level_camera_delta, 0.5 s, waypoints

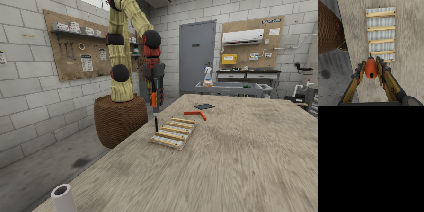R -24 186 679, 2 100 -1, 87 -2 -49, 34. Base. Camera 1141, -1 29 96, 100 3 0

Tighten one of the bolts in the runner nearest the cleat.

R500502500500500500490
